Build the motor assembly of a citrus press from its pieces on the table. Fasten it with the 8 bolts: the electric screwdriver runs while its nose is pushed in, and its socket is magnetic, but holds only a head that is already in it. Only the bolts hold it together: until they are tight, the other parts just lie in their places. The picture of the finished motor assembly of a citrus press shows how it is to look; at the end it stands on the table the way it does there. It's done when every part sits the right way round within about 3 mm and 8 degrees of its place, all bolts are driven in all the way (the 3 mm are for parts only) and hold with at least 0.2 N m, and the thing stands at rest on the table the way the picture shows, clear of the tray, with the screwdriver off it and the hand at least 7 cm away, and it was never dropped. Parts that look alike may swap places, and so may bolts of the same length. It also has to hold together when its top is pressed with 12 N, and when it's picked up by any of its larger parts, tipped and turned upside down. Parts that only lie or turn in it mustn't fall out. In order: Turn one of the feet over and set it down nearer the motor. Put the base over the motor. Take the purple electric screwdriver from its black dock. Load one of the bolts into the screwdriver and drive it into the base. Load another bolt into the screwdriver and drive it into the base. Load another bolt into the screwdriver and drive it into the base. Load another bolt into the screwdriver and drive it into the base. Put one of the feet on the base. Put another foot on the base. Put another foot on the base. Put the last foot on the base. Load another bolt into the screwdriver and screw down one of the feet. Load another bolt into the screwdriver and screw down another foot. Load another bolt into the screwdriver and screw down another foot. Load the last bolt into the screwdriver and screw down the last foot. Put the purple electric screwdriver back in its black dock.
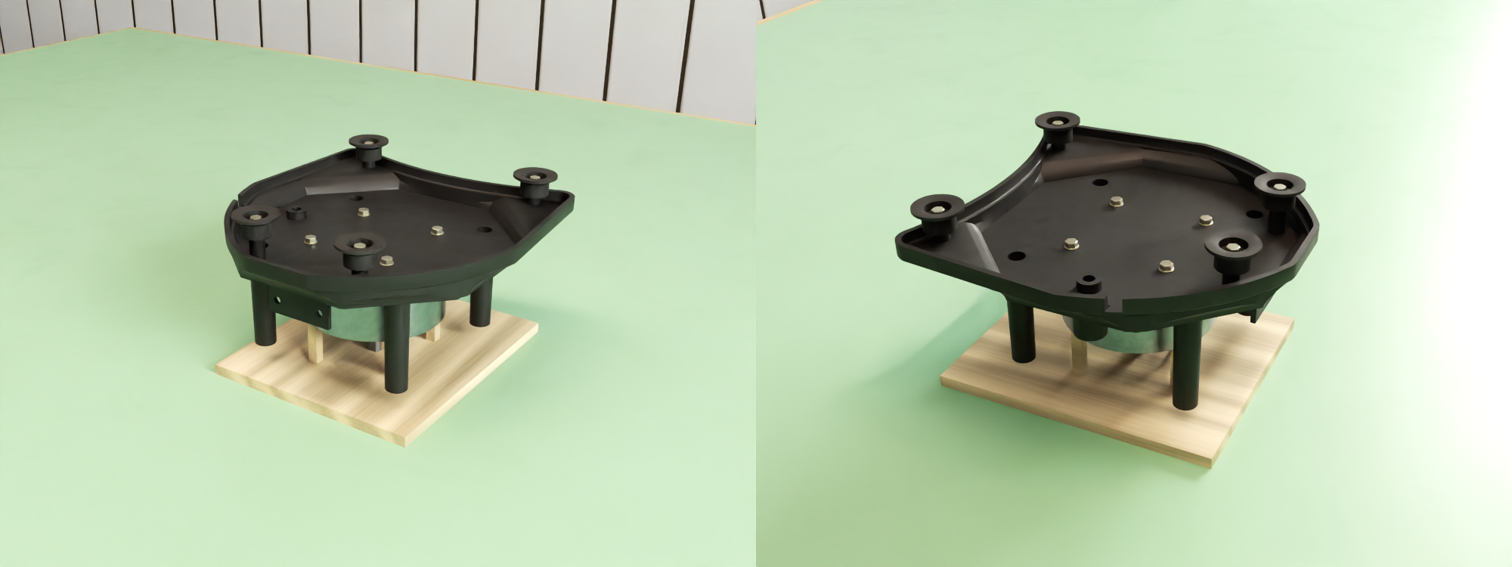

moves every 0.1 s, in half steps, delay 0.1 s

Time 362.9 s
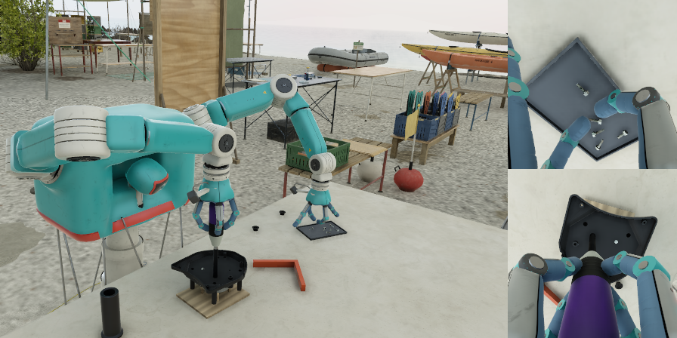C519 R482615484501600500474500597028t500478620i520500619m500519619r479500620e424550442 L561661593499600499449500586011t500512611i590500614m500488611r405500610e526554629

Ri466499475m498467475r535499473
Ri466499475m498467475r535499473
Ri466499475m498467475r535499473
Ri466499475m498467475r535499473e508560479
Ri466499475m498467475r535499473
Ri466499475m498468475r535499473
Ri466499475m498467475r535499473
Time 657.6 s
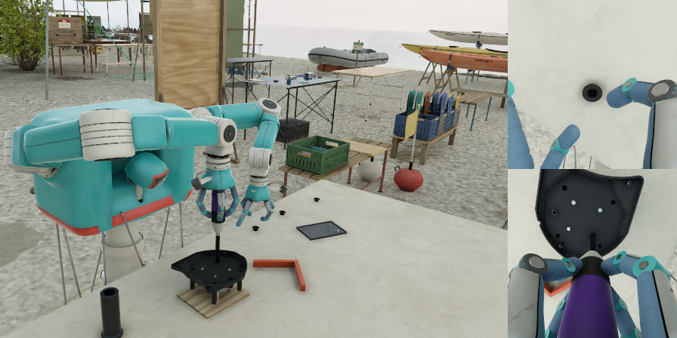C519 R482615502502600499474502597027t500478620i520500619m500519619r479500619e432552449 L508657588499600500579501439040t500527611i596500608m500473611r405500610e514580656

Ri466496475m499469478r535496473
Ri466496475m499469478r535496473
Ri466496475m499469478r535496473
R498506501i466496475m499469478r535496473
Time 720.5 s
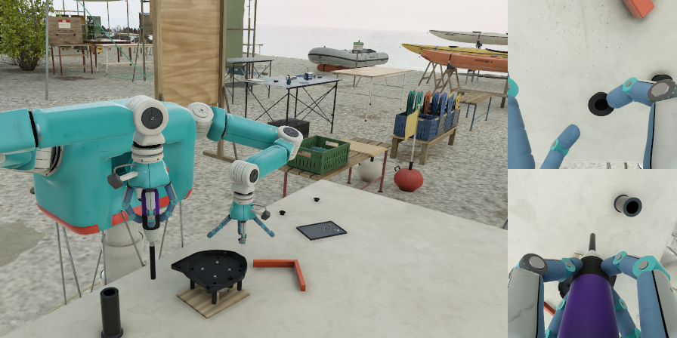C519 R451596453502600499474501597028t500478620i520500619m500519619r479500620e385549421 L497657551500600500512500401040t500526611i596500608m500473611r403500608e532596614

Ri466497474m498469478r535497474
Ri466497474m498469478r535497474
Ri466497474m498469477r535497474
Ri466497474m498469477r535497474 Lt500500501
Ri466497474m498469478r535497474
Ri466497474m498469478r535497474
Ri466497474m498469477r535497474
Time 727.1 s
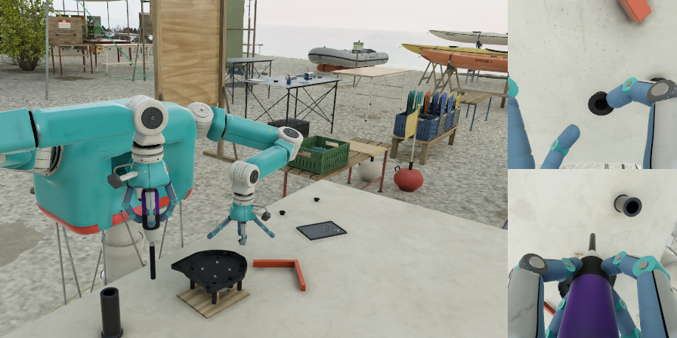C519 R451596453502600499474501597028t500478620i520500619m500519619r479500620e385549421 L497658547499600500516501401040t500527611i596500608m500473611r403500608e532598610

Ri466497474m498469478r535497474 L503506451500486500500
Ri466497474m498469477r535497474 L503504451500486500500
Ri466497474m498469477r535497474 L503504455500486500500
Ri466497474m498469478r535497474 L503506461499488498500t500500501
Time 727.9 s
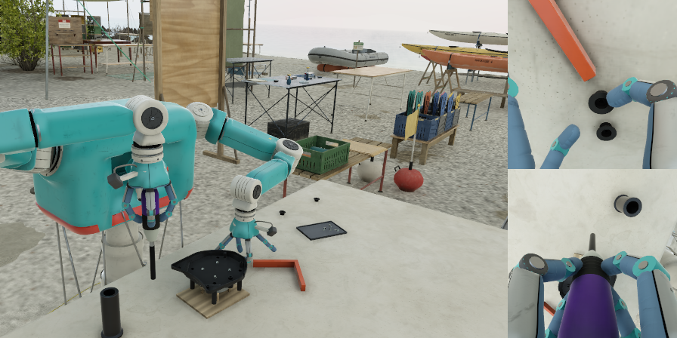C519 R451596453502600499474501597028t500478620i520500619m500519619r479500620e385549421 L499663531499600500532501405040t500527612i596500608m500473611r403500608e530604597

Ri466497474m498469478r535497474 L503512501
Ri466497474m498469478r535497474 L501504502t500500499
Ri466497474m498469477r535497474 L501502502
Ri466497474m498469477r535497474 Lt500501500
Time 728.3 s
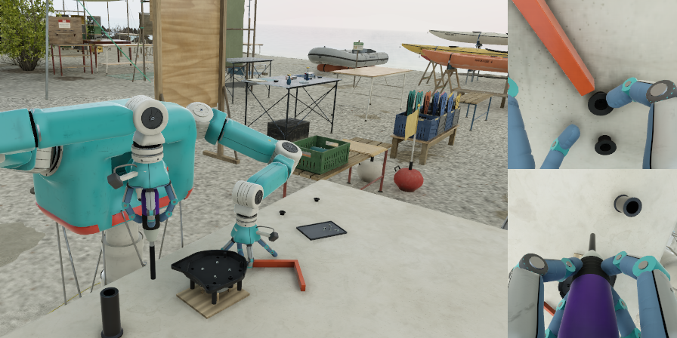C519 R451596453502600499474501597028t500478620i520500619m500519619r479500620e385549421 L500666531499600500532500405040t500526611i596500608m500473611r403500608e530605597

Ri466497474m498469478r535497474
Ri466497474m498469478r535497474
Ri466497474m498469477r535497474 Lt500501501
Ri466497474m498469477r535497474
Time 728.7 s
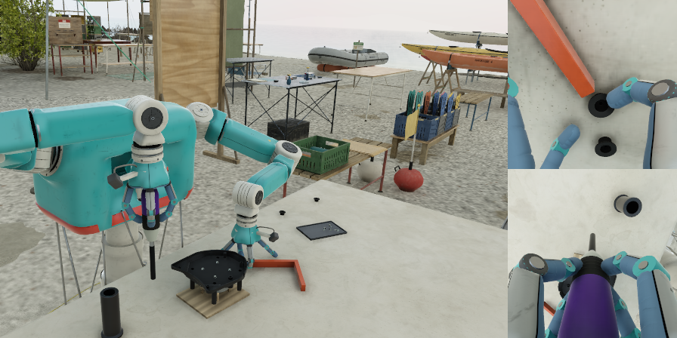C519 R451596453502600499474501597028t500478620i520500619m500519619r479500620e385549421 L500666531499600500532500405040t500527610i596500608m500473611r403500608e530605597

Ri466497473m498469477r535497473 L499498503502500499500
Ri466497474m498469478r535497474
Ri466497474m498469478r535497474 Lt500501502
Ri466497474m498469477r535497474
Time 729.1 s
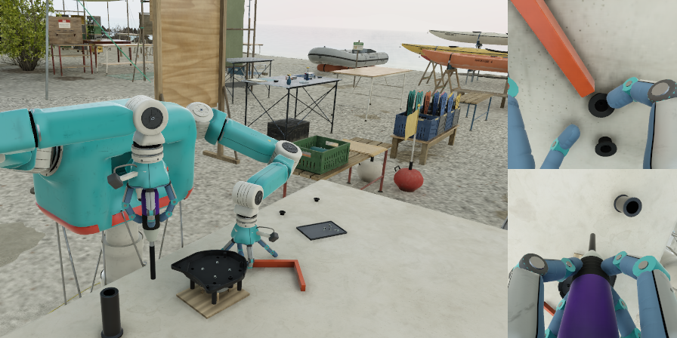C519 R451596453502600499474501597028t500478620i520500619m500519619r479500620e385549421 L500666531499600500532500405040t500527610i596500608m500473611r403500608e530605597

Ri466497474m498469477r535497474 L501498502
Ri466497473m498469477r535497473 L503498503
Ri466497474m498469478r535497474 L507498502
Ri466497474m498469478r535497474 L511500503
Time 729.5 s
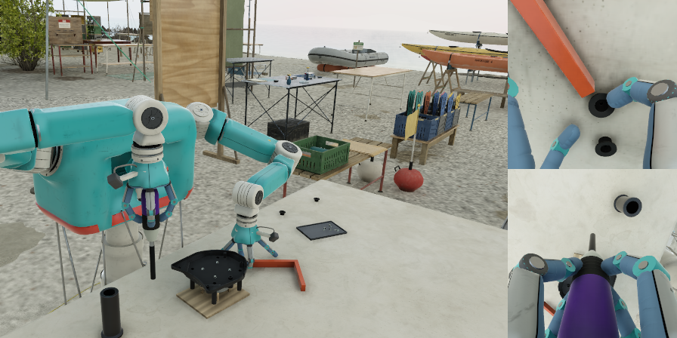C519 R451596453502600499474501597028t500478620i520500619m500519619r479500620e385549421 L500666531499600500532500405040t500527611i596500608m500473611r403500608e530605597

Ri466497474m498469477r535497474 L513498502
Ri466497474m498469477r535497474 L511498503
Ri466497473m498469477r535497473 L511496503t500500501
Ri466497474m498469478r535497474 L511496503e505490503
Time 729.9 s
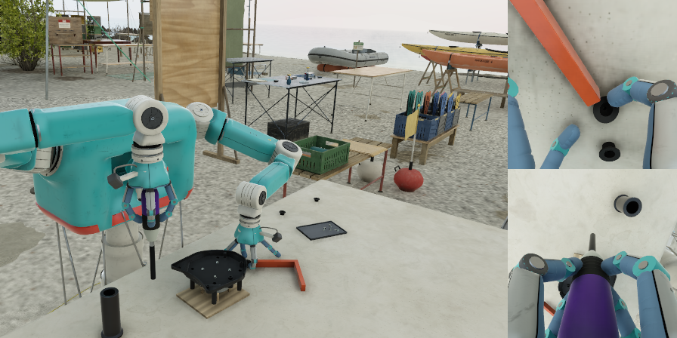C519 R451596453502600499474501597028t500478620i520500619m500519619r479500620e385549421 L503666531499600501532501405041t500528612i596500608m500473611r403500608e530604598

Ri466497474m498469478r535497474 L511496501t500499499
Ri466497474m498469477r535497474 L511496501
Ri466497473m498469477r535497473 L509494503
Ri466497473m498469477r535497473 L509496503
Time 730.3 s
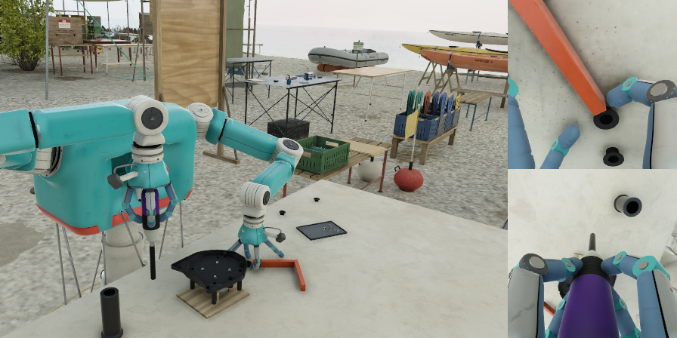C519 R451596453502600499474501597028t500478620i520500619m500519619r479500620e385549421 L506666532499600501532501405040t500527612i596500608m500473611r403500608e531602599

Ri466497474m498469478r535497474 L509496501
Ri466497474m498469478r535497474 L511496501
Ri466497474m498469477r535497474 L511496503
Ri466497473m498469477r535497473 L509498501
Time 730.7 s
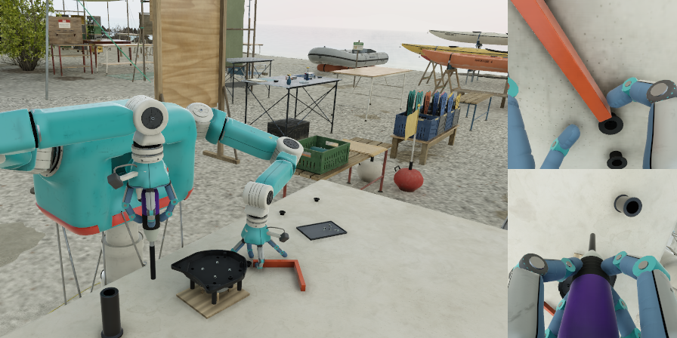C519 R451596453502600499474501597028t500478620i520500619m500519619r479500620e385549421 L508666532499600501532501405040t500526611i596500608m500473611r403500608e531602600

Ri466497473m498469477r535497473 L509498501
Ri466497474m498469478r535497474 L506498500
Ri466497474m498469477r535497474 L504496501
Ri466497474m498469477r535497474 L503496501
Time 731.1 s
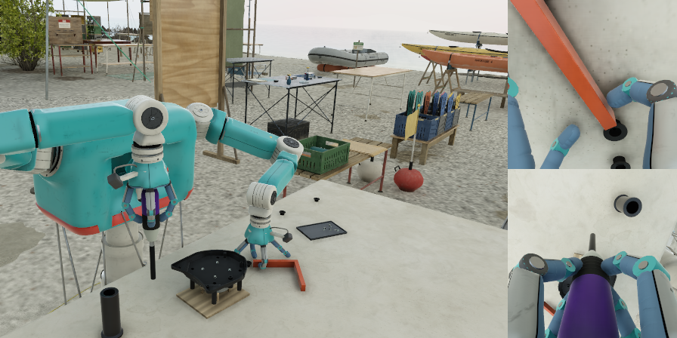C519 R451596453502600499474501597028t500478620i520500619m500519619r479500620e385549421 L510667532499600501532501405040t500526611i596500608m500473611r403500608e531602600

Ri466497473m498469477r535497473
Ri466497473m498469477r535497473
Ri466497474m498469478r535497474
Ri466497474m498469477r535497474
Ri466497474m498469477r535497474
Ri466497473m498469477r535497473
Ri466497473m498469477r535497473
Ri466497474m498469478r535497474
Ri466497474m498469478r535497474
Ri466497473m498469477r535497473
Ri466497473m498469477r535497473
Ri466497474m498469477r535497474
Ri466497474m498469477r535497474
Ri466497473m498469477r535497473
Ri466497473m498469477r535497473
Ri466497474m498469478r535497474
Ri466497474m498469477r535497474
Ri466497473m498469477r535497473
Ri466497473m498469477r535497473
Ri466497473m498469477r535497473
Ri466497474m498469477r535497474
Ri466497474m498469477r535497474
Ri466497473m498469477r535497473
Ri466497473m498469477r535497473
Ri466497473m498469477r535497473
Ri466497474m498469478r535497474
Ri466497474m498469478r535497474
Ri466497473m498469477r535497473
Ri466497473m498469477r535497473
Ri466497473m498469477r535497473
Ri466497474m498469477r535497474
Ri466497474m498469477r535497474
Ri466497473m498469477r535497473
Ri466497473m498469477r535497473
Ri466497473m498469477r535497473
Ri466497474m498469477r535497474
Ri466497474m498469477r535497474
Ri466497473m498469477r535497473
Ri466497473m498469477r535497473
Ri466497473m498469477r535497473
Ri466497474m498469478r535497474
Ri466497474m498469478r535497474
Ri466497473m498469477r535497473
Ri466497473m497469477r535497473
Ri466497473m497469477r535497473
Ri466497474m497469477r535497474
Ri466497474m497469477r535497474
Ri466497473m497469477r535497473
Ri466497473m497469477r535497473
Ri466497473m497469477r535497473
Ri466497474m497469477r535497474
Ri466497474m497469477r535497474
Ri466497473m497469477r535497473
Ri466497473m497469477r535497473
Ri466497473m497469477r535497473
Ri466497473m497469477r535497473
Ri466497474m497469478r535497474
Ri466497474m497469478r535497474
Ri466497473m497469477r535497473
Ri466497473m497469477r535497473
Ri466497473m497469477r535497473
Ri466497474m497469477r535497474
Ri466497474m497469477r535497474
Ri466497473m497469477r535497473
Ri466497473m497469477r535497473
Ri466497473m497469477r535497473
Ri466497473m497469477r535497473
Ri466497473m497469477r535497473
Ri466497473m497469477r535497473
Ri466497473m497469477r535497473
Ri466497474m497469477r535497474
Ri466497474m497469477r535497474
Ri466497473m497469477r535497473
Ri466497473m497469477r535497473
Ri466497473m497469477r535497473
Ri466497473m497469477r535497473
Ri466497473m497469477r535497473 L498490501
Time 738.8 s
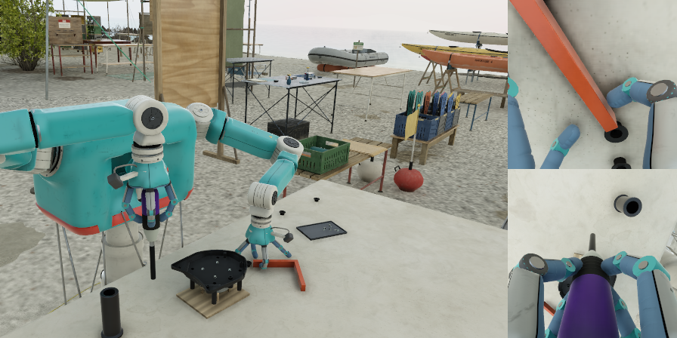C519 R451596453502600499474501597028t500478620i520500619m500519619r479500620e385549421 L510666532499600501532501405040t500526611i596500608m500473611r403500608e531602600

Ri466497473m497469477r535497473 L498482501
Ri466497473m497469477r535497473 L497468499
Ri466497473m497469477r535497473 L493456498500498500500
Ri466497473m497469477r535497473 L477458495500492500500
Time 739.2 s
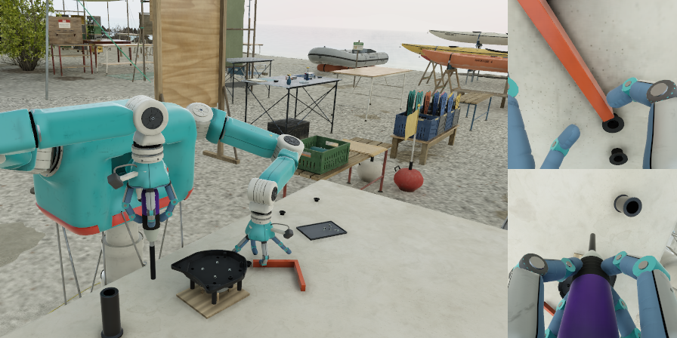C519 R451596453502600499474501597028t500478620i520500619m500519619r479500620e385549421 L509660531499600500533501406040t500526611i596500608m500473611r403500608e532599600

Ri466497473m497469477r535497473 L462472491500488500500
Ri466497474m497469477r535497474 L463484490500488500500
Ri466497474m497469477r535497474 L475490493500492500500
Ri466497473m497469477r535497473 L487492498
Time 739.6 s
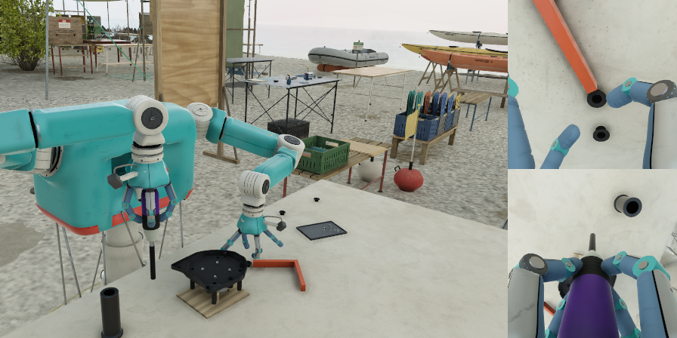C519 R451596453502600499474501597028t500478620i520500619m500519619r479500620e385549421 L503657530499600501540501408040t500526611i596500608m500473611r403500608e531599596

Ri466497473m497469477r535497473
Ri466497473m497469477r535497473
Ri466497473m497469477r535497473 L498498501
Ri466497473m497469477r535497473
Ri466497473m497469477r535497473
Ri466497473m497469477r535497473
Ri466497473m497469477r535497473
Ri466497473m497469477r535497473
Ri466497473m497469477r535497473
Ri466497473m497469477r535497473
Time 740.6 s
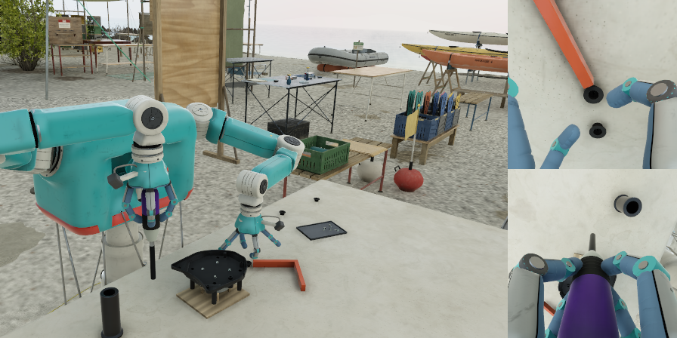C519 R451596453502600499474501597028t500478620i520500619m500519619r479500620e385549421 L502657529499600501540501408040t500526611i596500608m500473611r403500608e531599595

Ri466497474m497469477r535497474
Ri466497474m497469477r535497474
Ri466497473m497469477r535497473
Ri466497473m497469477r535497473
Ri466497473m497469477r535497473
Ri466497473m497469477r535497473
Ri466497473m497469477r535497473
Ri466497473m497469477r535497473
Ri466497473m497469477r535497473
Ri466497473m497469477r535497473
Ri466497473m497469477r535497473
Ri466497473m497469477r535497473
Ri466497474m497469477r535497474
Ri466497474m497469477r535497474
Ri466497473m497469477r535497473
Ri466497473m497469477r535497473
Ri466497473m497469477r535497473
Ri466497473m497469477r535497473
Ri466497473m497469477r535497473
Ri466497473m497469477r535497473
Ri466497473m497469477r535497473
Ri466497473m497469477r535497473
Ri466497473m497469477r535497473
Ri466497473m497469477r535497473
Ri466497474m497469477r535497474
Ri466497474m497469477r535497474
Ri466497473m497469477r535497473
Ri466497473m497469477r535497473
Ri466497473m497469477r535497473
Ri466497473m497469477r535497473
Ri466497474m497469478r535497474
Ri466497474m497469478r535497474
Ri466497473m497469477r535497473
Ri466497473m497469477r535497473
Ri466497473m497469477r535497473
Ri466497473m497469477r535497473
Ri466497473m497469477r535497473
Ri466497473m497469477r535497473
Ri466497474m497469478r535497474
Ri466497474m497469478r535497474
Ri466497473m497469477r535497473
Ri466497473m497469477r535497473
Ri466497473m497469477r535497473
Ri466497473m497469477r535497473
Ri466497474m497469477r535497474
Ri466497474m497469477r535497474
Ri466497473m497469477r535497473
Ri466497473m497469477r535497473
Ri466497473m497469477r535497473
Ri466497473m497469477r535497473
Ri466497474m497469478r535497474
Ri466497474m497469478r535497474
Ri466497473m497469477r535497473
Ri466497473m497469477r535497473
Ri466497473m497469477r535497473
Ri466497473m497469477r535497473
Ri466497473m497469477r535497473
Ri466497473m497469477r535497473
Ri466497474m497469477r535497474
Ri466497474m497469477r535497474
Ri466497473m497469477r535497473
Ri466497473m497469477r535497473
Ri466497473m497469477r535497473
Ri466497473m497469477r535497473
Ri466497474m497469478r535497474
Ri466497474m497469478r535497474
Ri466497473m497469477r535497473
Ri466497473m497469477r535497473 Lt500499500m500501500
Ri466497473m497469477r535497473 L498500501t500498499m500502499r501500501
Ri466497473m497469477r535497473 L496506501t500497498i498500502m500505498r503500502
Ri466497473m497469477r535497473 L496514499i496500504r505500504
Ri466497473m497469477r535497473 L497522499t500498499i495500505r505500504
Ri466497474m497469478r535497474 L497528499t500498500i495500504m500502500r505500504
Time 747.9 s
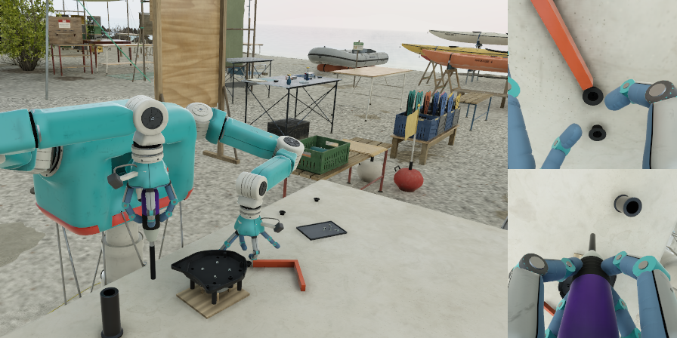C519 R451596453502600499474501597028t500478620i520500619m500519619r479500620e385549421 L502660529499600501540501408033t500524610i594500611m500477609r407500611e531601595

Ri466497474m497469478r535497474 L496528501i496500503m500502500r505500504
Ri466497473m497469477r535497473 L496522501t500498500r505500504
Ri466497473m497469477r535497473 L499512503t500501502i508500493m500498502r493500494
Ri466497473m497469477r535497473 L501504502t500502501m500497502
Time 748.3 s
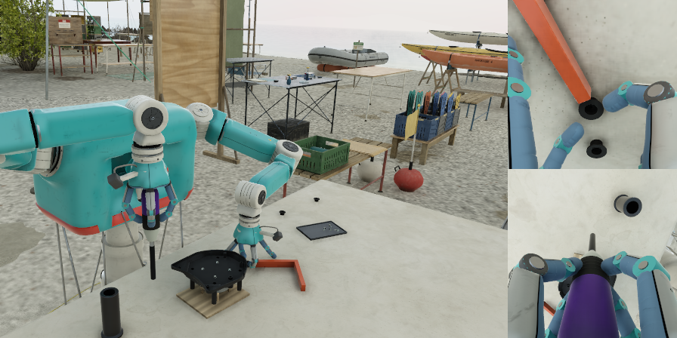C519 R451596453502600499474501597028t500478620i520500619m500519619r479500620e385549421 L502666529499600501540501408029t500522610i588500615m500479610r411500615e530604595

Ri466497473m497469477r535497473 Lt500502501
Ri466497474m497469477r535497474 Li505500496
Ri466497474m497469477r535497474 Lt500494500m500505500r499500499
Ri466497473m497469477r535497473 Lt500487500m500512500
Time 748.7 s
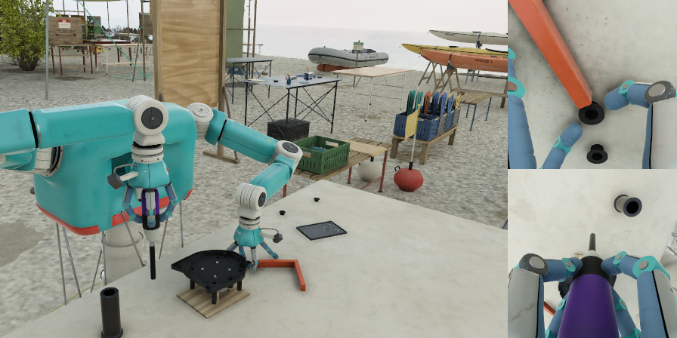C519 R451596453502600499474501597028t500478620i520500619m500519619r479500620e385549421 L502666529499600501540501408032t500522611i595500610m500477611r404500608e530604595

Ri466497473m497469477r535497473 Lm500512500
Ri466497473m497469477r535497473 Lt500499499m500504498r501500501
Ri466497473m497469477r535497473 Lt500500497i497500502m500504496r503500503
Ri466497474m497469478r535497474 Li495500504r505500504
